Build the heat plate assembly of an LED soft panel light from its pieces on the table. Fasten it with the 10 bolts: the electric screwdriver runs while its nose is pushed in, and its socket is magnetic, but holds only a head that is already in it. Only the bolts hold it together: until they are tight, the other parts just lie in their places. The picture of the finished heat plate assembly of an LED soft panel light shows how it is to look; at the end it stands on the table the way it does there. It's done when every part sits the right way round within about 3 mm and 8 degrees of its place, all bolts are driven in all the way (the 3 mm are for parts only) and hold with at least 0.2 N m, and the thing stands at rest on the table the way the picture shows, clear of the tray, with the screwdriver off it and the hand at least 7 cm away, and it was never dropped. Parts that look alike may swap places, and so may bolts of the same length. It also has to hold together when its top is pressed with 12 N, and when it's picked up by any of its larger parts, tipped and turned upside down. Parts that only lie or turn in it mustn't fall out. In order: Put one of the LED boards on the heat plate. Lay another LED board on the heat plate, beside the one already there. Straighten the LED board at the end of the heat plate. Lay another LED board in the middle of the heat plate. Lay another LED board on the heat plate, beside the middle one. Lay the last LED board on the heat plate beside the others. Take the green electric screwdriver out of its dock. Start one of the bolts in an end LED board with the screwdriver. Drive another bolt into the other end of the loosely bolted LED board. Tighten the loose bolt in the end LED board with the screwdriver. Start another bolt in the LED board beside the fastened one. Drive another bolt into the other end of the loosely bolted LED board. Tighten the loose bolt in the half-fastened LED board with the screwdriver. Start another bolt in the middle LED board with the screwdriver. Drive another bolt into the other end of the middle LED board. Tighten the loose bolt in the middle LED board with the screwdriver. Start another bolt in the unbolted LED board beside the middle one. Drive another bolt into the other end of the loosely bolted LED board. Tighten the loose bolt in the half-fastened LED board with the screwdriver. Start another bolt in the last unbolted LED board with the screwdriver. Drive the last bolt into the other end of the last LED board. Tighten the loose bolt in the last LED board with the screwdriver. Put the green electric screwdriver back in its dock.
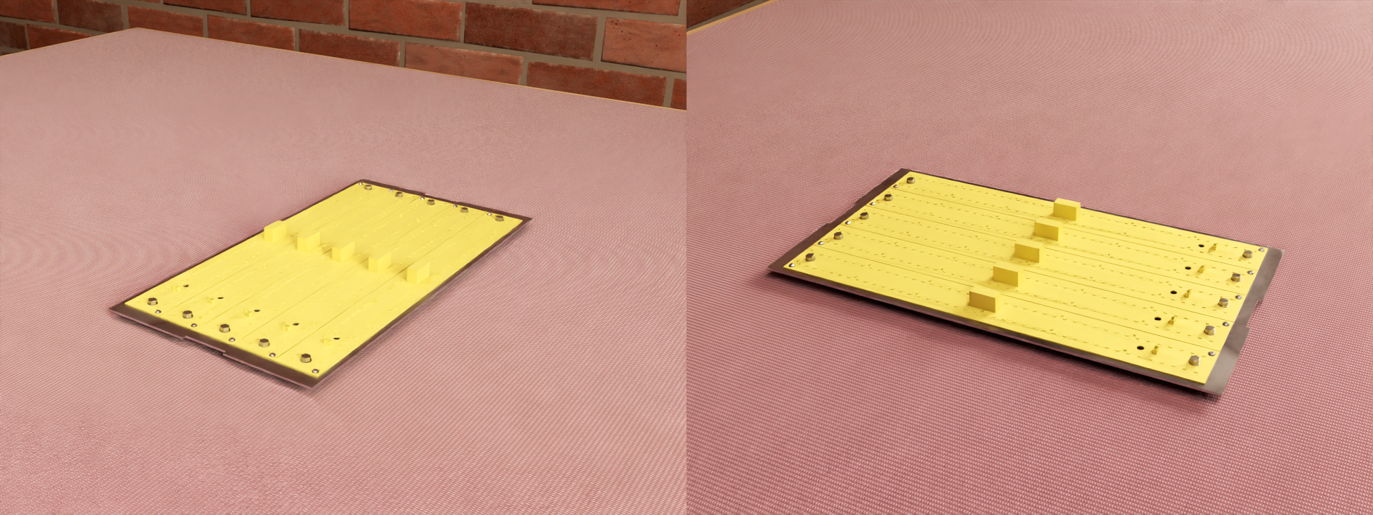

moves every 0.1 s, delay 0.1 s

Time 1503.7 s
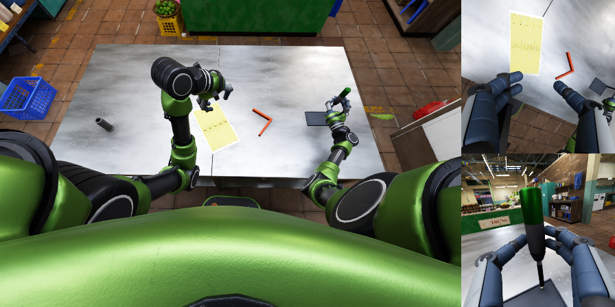C570 R641672388538496592592501462023t500476645i512516647m488517646e580648269 L487622344509595530588479543049t500534646i512468646m488467647e455649282

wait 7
Ri500482492
hold
hold
hold
R499500500
R498503500
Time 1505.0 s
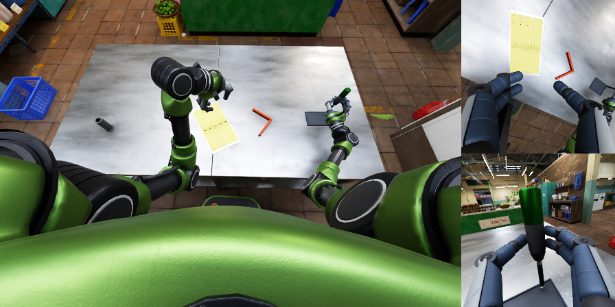C570 R641672388538496592592501462023t500476645i512516646m488517646e580648269 L487622344509595530588479543049t500534646i512468646m488467647e455649282

R498504501
R498504500
R499503500
R499503499
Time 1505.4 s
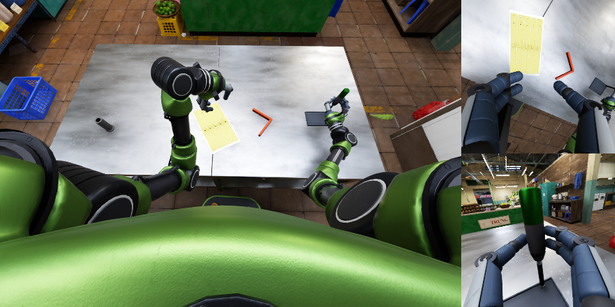C570 R640674388538496592592501462023t500476645i512516646m488517646e580648269 L487622344509595530588479543049t500534646i512468646m488467647e455649282

hold
hold
R499499499
R499500500
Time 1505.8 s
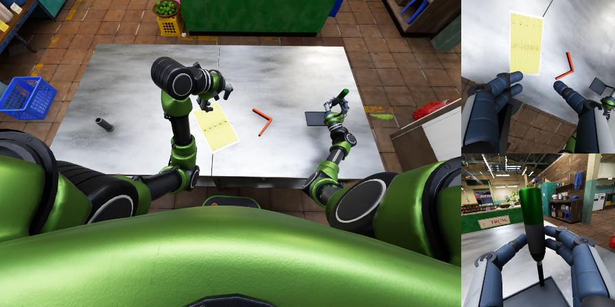C569 R640675388538496592592501462023t500476645i512516646m488517646e581648270 L487622344509595530588479543049t500534646i512468646m488467647e455649282

hold
R499500500
R498500499
R499498499
hold
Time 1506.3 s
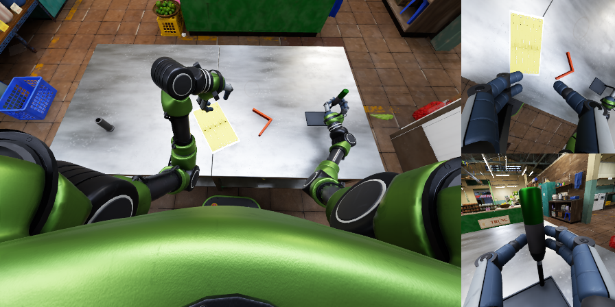C569 R640676388538496592592501462023t500476645i512516646m488517646e581647270 L487622344509595530588479543049t500534646i512468646m488467647e455649282

hold
R499498499
hold
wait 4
R499499499501495500500
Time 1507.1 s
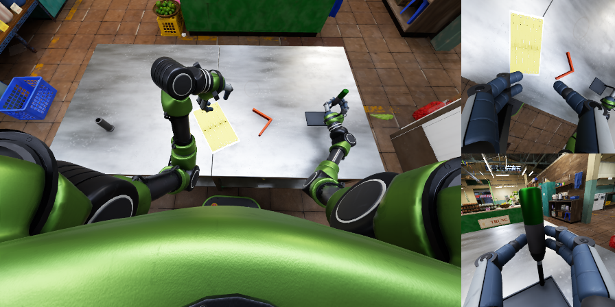C569 R640676388538496592592501462023t500476645i512516646m488517646e581647270 L487622344509595530588479543049t500534646i512468646m488467647e455649282

R500500499501489500500
R501500499500484500500
R501500499500483500500
R501500499500488500500
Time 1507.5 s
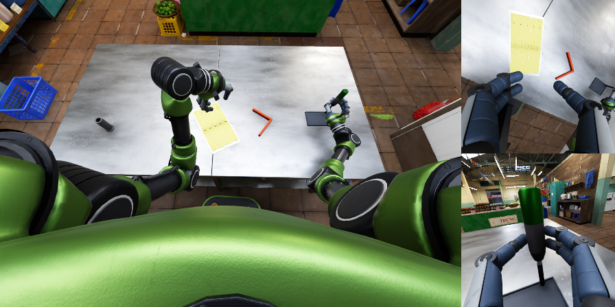C569 R640676388529495596596502471023t500476645i512516646m488517646e586645273 L488622344509595530588479543049t500534646i512468646m488467647e455649282

hold
R499499499
R499498499t500521492
R499496499
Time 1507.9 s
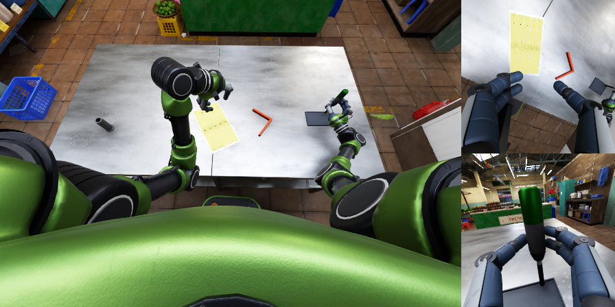C569 R640676388519495598598502481023t500476645i512516646m488517646e591641276 L487622345509595530588479543049t500534646i512468646m488467647e455649282

R500494499
R499491499
R499488499
R498486499
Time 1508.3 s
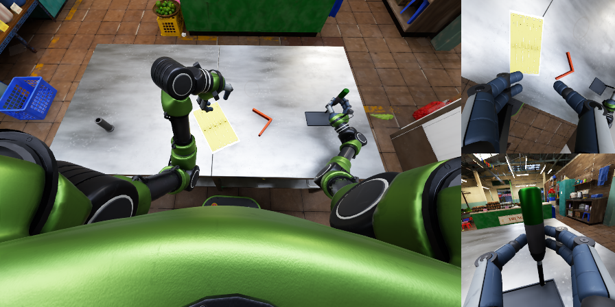C570 R641674388519495598598502481023t500476645i512516646m488517646e590642275 L487622344508595530588479543049t500534646i512468646m488467647e455649282

R498485500
hold
R499493500
hold
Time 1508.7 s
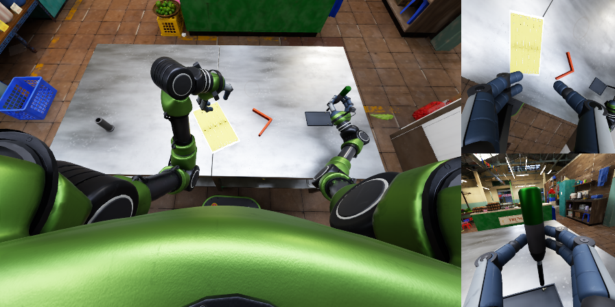C569 R640671389519495598598502481023t500476645i512516646m488517646e589643274 L487622344509595530588479543049t500534646i512468646m488467647e455649282

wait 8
Ri500482493
hold
hold
hold
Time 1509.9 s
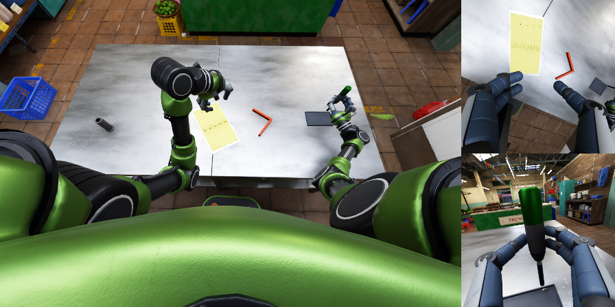C570 R640670389519495598598502481023t500476645i512516646m488517646e589643274 L487622344509595530588479543049t500534646i512468646m488467647e455649282

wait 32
R498495499500499499500
R496488499499497497500
R493486499498495494500
R489489500497491490500
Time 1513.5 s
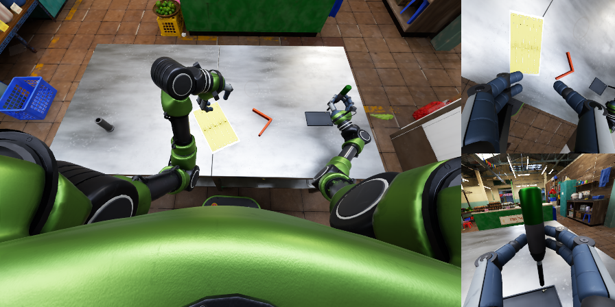C570 R640669389517495598599500483023t500476645i512516646m488517646e589643274 L487622344508595530588479543049t500534646i512468646m488467647e455649282

R486496500497488486500
R483500501496485483500
R482502501496484482500
R481503500495484482500
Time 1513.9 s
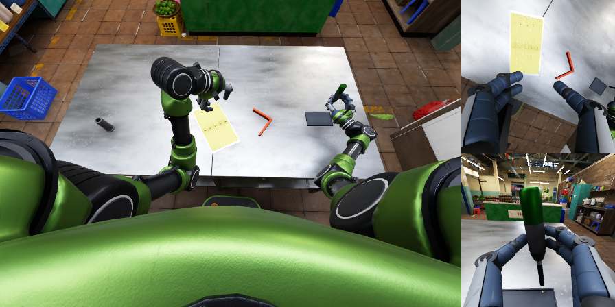C569 R635668389503498600599483497023t500476645i512516646m488517646e590642275 L487622344509595530588479543049t500534646i512468646m488467647e455649282

R481503499495484482500
R481504497495484482500
R481505497495484482500
R482506496495484482500
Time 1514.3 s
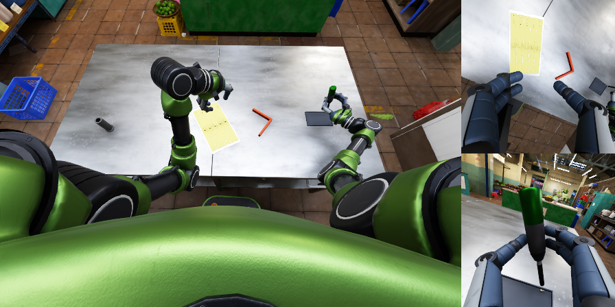C570 R629669389486504599593465514023t500476645i512516646m488517646e593640278 L487622344509595530588479543049t500534646i512468646m488467647e455649282

R482507496495484482500
R482508495495484482500
R483508495495484482500
R484507494495484482500
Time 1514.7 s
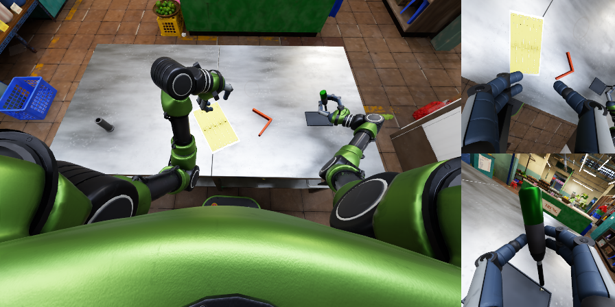C570 R622673387468515593577446535023t500476645i512516646m488517646e594638281 L487622344508595530588479543049t500534646i512468646m488467647e455649281

R485508493495484482500
R486509491495484482500
R487509491495484482500
R487510492495484482500
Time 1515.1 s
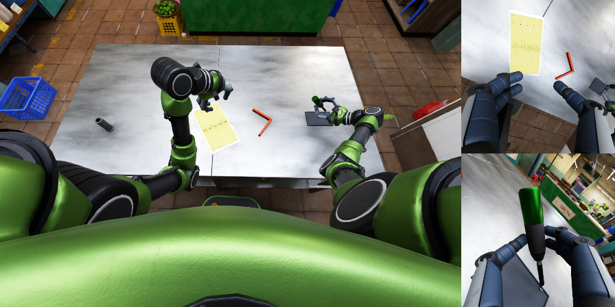C570 R618677385457527586558436549023t500476645i512516646m488517646e594637283 L487622344508595530588479543049t500534646i512468646m488467647e455649281

R488510492496484482500
R489509491496485483500
R491509491496486485500
R493509491496488487500
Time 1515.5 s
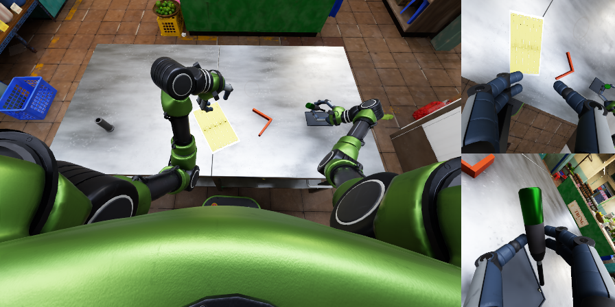C570 R614681382449541575534429562023t500476645i512516646m488517646e592636285 L487622344508595530588479543049t500534646i512468646m488467647e455649281

R494511492497491490500
R496514495498494493500
R498514497
R499509498
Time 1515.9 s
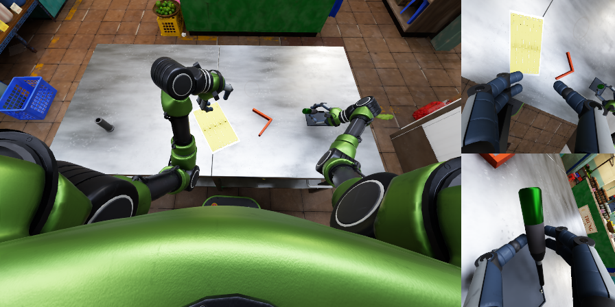C570 R612686380446551567516428568023t500476645i512516646m488517646e591636287 L487622344509595530588479543049t500534646i512468646m488467647e455649281

hold
hold
R499498499
hold
hold
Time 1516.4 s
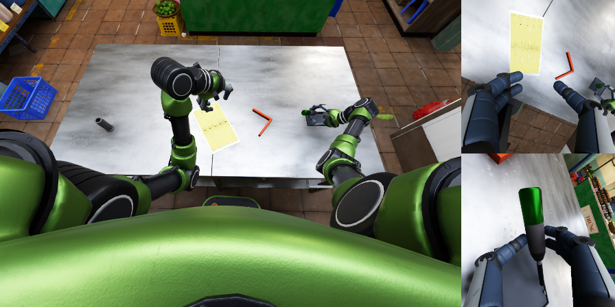C570 R612688380446552567515428568023t500476645i512516646m488517646e591636287 L487622344509595530588479543049t500534646i512468646m488467647e455649281

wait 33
R500499499
R504501500
R508503502501500499500
R512505503
R514505504
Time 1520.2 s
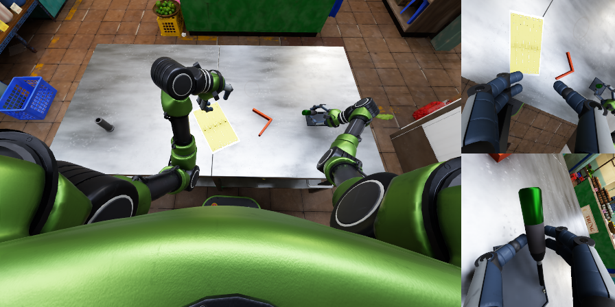C570 R613689380446551567515428568023t500476645i512516646m488517646e592635288 L487622344509595530588479543049t500534646i512468646m488467647e455649281

R514503503
R513501502
R510499502
R509498503
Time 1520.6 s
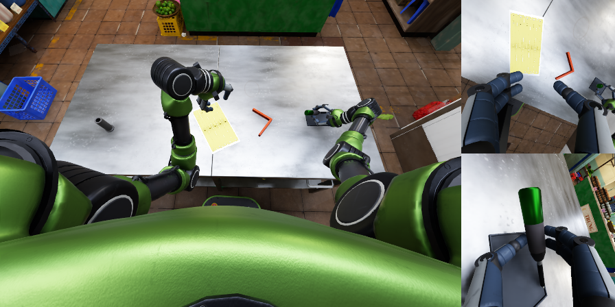C570 R618691382446551567515427567023t500476645i512516646m488517646e596630291 L487622344509595530588479543049t500534646i512468646m488467647e455649281

R506498502
R505498501
R503498500
R502498500
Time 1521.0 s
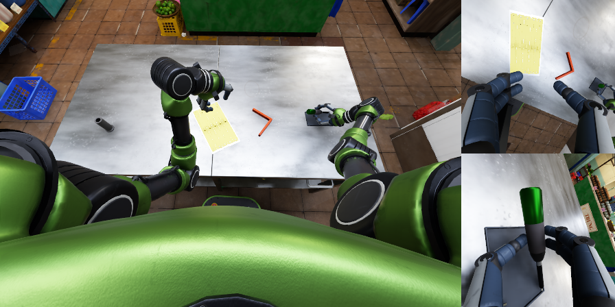C570 R621691383446551567515428567023t500476645i512516646m488517646e599627293 L487622344509595530588479543049t500534646i512468646m488467647e455649281

hold
hold
hold
hold
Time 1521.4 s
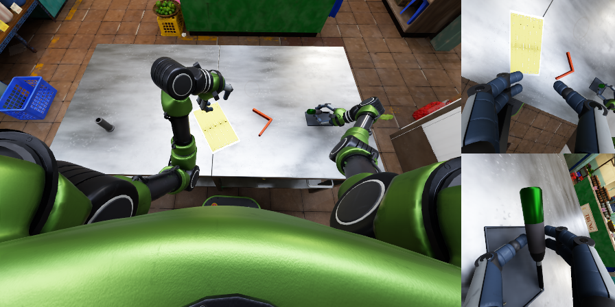C569 R621691383446551567515428567023t500476645i512516646m488516646e600626294 L487622344509595530588479543049t500534646i512468646m488467647e456649282

hold
hold
hold
hold
hold
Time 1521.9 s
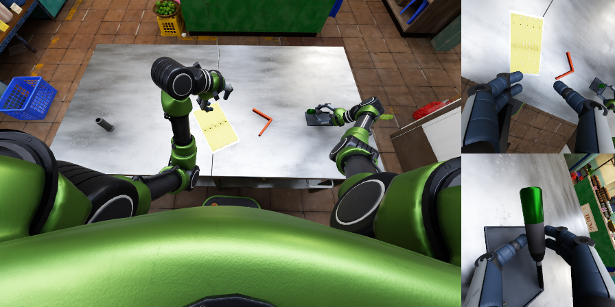C569 R621691383446551567515428568023t500476645i512516646m488516646e600626294 L488622344509595530588479543049t500534646i512468646m488467647e456649282

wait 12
Rm500485495
hold
hold
hold
Rm500485494
hold
hold
hold
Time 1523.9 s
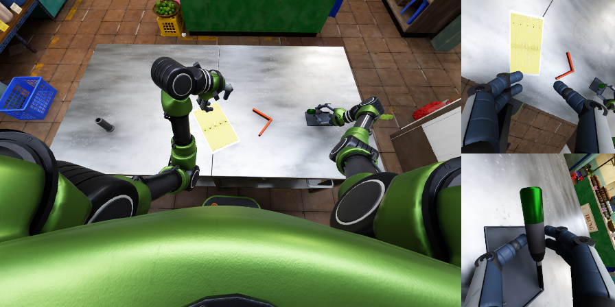C569 R621691383446551567515428568023t500476645i512516646m488516646e600626294 L487622344509595530588479543049t500534646i512468646m488467647e455649282

hold
R501499500500499500500
hold
R501500500
R501501499500499500500
R502501500501499499500
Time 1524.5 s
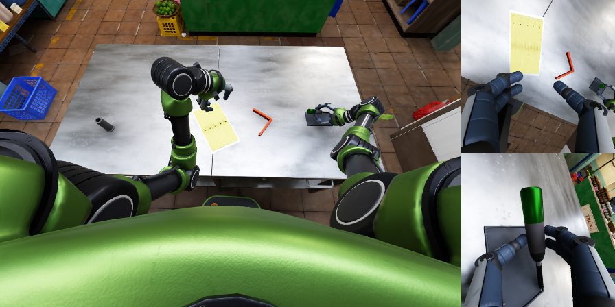C569 R621691383445551566514428568023t500476645i512516646m488516646e600625295 L488622344509595530588479543049t500534646i512468646m488467647e456649282

R503501500
R503502500501500497500
R503503500501500497500
R502503500501500496500
